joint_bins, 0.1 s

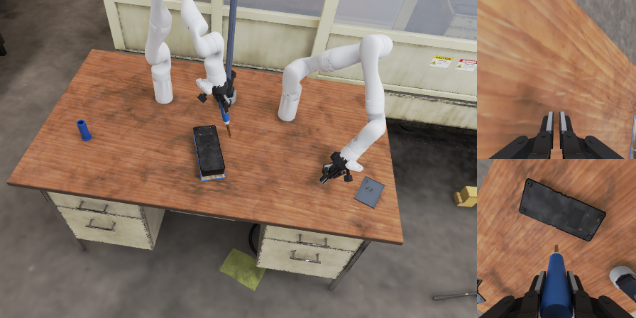R joints 52 19 10 89 -13 68 -86, 354 32 1047, -4 17 -98, -74 -67 -8, 30. L joints -57 47 -22 99 -20 44 34, 487 518 824, 24 -43 -87, 31 -81 49, 7. Camera 1488 197 2151, -62 -4 -79, -14 99 5

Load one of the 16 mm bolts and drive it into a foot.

136 121 128 134 137 131 114 1 130 126 136 127 123 130 110 26
